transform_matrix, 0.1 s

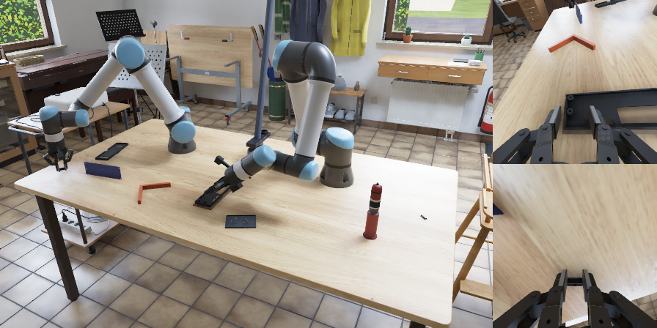R 535 -774 34, -6 -12 -99, 87 -49 0, 23. L 475 36 74, 13 -77 -63, -99 -3 -17, 42. Camera 1565 768 819, -79 -42 -44, -46 89 -2
right matrix: 0.487 0.871 -0.063 0.535 0.863 -0.491 -0.117 -0.774 -0.133 0.002 -0.991 0.034; gripper: 0.023
left matrix: -0.110 -0.985 0.130 0.475 -0.640 -0.030 -0.768 0.036 0.761 -0.168 -0.627 0.074; gripper: 0.042

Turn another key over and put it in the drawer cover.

right matrix: 0.471 0.871 -0.137 0.537 0.837 -0.490 -0.244 -0.772 -0.280 0.000 -0.960 0.030; gripper: 0.017
left matrix: -0.109 -0.986 0.129 0.475 -0.637 -0.030 -0.770 0.036 0.763 -0.166 -0.625 0.074
